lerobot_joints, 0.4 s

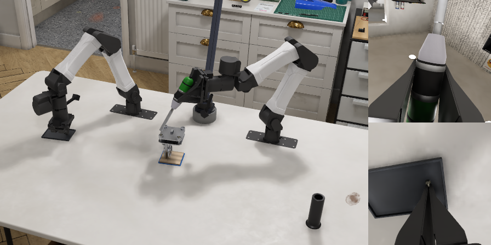R joints -28 20 106 54 90 -38, 320 -470 15, 0 0 -100, -18 98 0, 2. L joints 50 -26 143 -32 89 0, 313 -4 261, 63 -77 8, 77 63 0, 36. Camera 1810 527 1150, -80 -27 -53, -33 94 2
{"right_j1.pos": -28.1, "right_j2.pos": 19.9, "right_j3.pos": 105.7, "right_j4.pos": 54.4, "right_j5.pos": 90.0, "right_j6.pos": -38.4, "right_grip.pos": 2, "left_j1.pos": 49.7, "left_j2.pos": -26.3, "left_j3.pos": 143.3, "left_j4.pos": -31.8, "left_j5.pos": 89.0, "left_j6.pos": -0.2, "left_grip.pos": 47}

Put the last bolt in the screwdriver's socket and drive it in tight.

{"right_j1.pos": -28.0, "right_j2.pos": 19.7, "right_j3.pos": 105.1, "right_j4.pos": 56.0, "right_j5.pos": 89.6, "right_j6.pos": -38.1, "right_grip.pos": 0, "left_j1.pos": 49.7, "left_j2.pos": -26.3, "left_j3.pos": 143.3, "left_j4.pos": -31.8, "left_j5.pos": 89.0, "left_j6.pos": -0.2, "left_grip.pos": 34}
